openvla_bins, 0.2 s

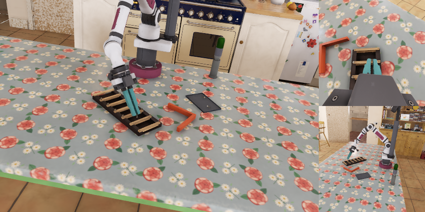R -89 22 1080, 32 94 13, -81 35 -48, 6. Camera 644, 12 -85 -51

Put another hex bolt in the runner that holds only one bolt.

118 134 124 119 106 130 17
